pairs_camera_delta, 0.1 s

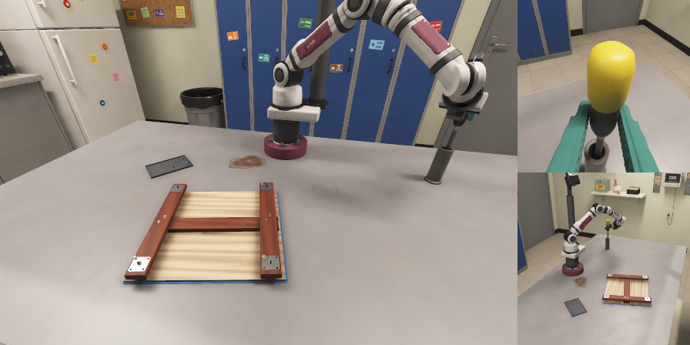R 555 -157 655, 64 10 76, 68 37 -63, 29. Camera 434, -2 -85 -52

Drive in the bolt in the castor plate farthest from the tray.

position x=-3 y=-29 z=-20 rotation rx=+0.0 ry=+0.4 rz=+0.3 grip=-29
